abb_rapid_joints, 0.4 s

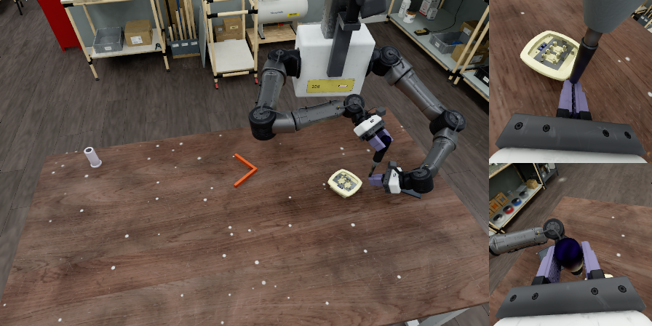R joints 85 18 -80 118 32 -67 -113, 503 101 1020, 69 58 -43, 64 -77 0, 37. L joints 63 39 -74 83 -49 75 -86, 513 118 819, -40 -78 -48, -89 46 0, 3. Torso joints 208. Base. Camera 1287 -385 1824, -66 -1 -75, 1 100 -2
T_ROB_R: MoveAbsJ [85.4,18.1,-80.4,117.9,32.3,-67.4,-112.9], vmax, fine, tool0;
T_ROB_R: g_MoveTo 36.9;
T_ROB_L: MoveAbsJ [63.1,39.2,-73.6,83.1,-48.6,75.5,-86.5], vmax, fine, tool0;
T_ROB_L: g_MoveTo 2.6;
Set_torso [207.7];
Set_base [0.0,0.0,0.0];

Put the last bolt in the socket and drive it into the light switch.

T_ROB_R: MoveAbsJ [85.4,18.0,-80.5,117.8,32.2,-67.4,-112.7], vmax, fine, tool0;
T_ROB_R: g_MoveTo 27.2;
T_ROB_L: MoveAbsJ [60.6,45.5,-73.4,93.6,-51.5,58.5,-76.4], vmax, fine, tool0;
T_ROB_L: g_MoveTo 0.4;
Set_base [-0.2,0.0,0.0];
